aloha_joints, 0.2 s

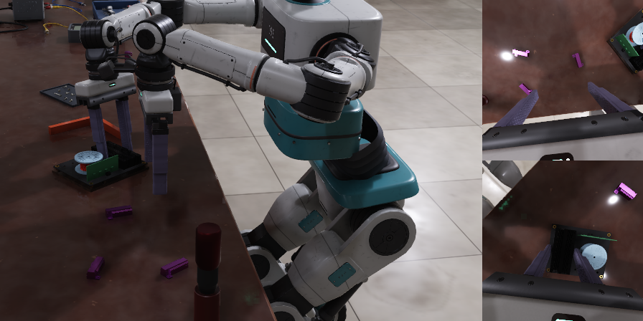R joints 91 1 -87 59 -80 88 -68, 506 61 33, -10 16 -98, 80 60 1, 58. L joints 112 64 -97 98 -79 101 -145, 450 360 123, 1 0 -100, 1 -100 0, 128. Torso joints 200. Base. Camera 589 1675 758, -20 -88 -42, -98 21 4
[1.957, 1.109, -1.700, 1.703, -1.376, 1.762, -2.539, 1.00, 1.593, 0.010, -1.526, 1.030, -1.399, 1.542, -1.184, 0.45, 0.200, 0.000, 0.000, 0.000]

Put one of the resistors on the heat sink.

[1.957, 1.110, -1.700, 1.704, -1.377, 1.762, -2.539, 1.00, 1.620, 0.009, -1.511, 1.018, -1.384, 1.570, -1.188, 0.45, 0.200, 0.000, 0.000, 0.000]
